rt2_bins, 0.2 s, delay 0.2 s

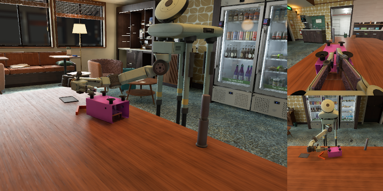R 769 25 137, -23 97 -8, 97 23 0, 5. Base. Camera 1324 1181 419, -61 -76 -24, -78 62 2

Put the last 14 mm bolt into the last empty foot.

0 128 144 151 96 118 144 250 128 128 128
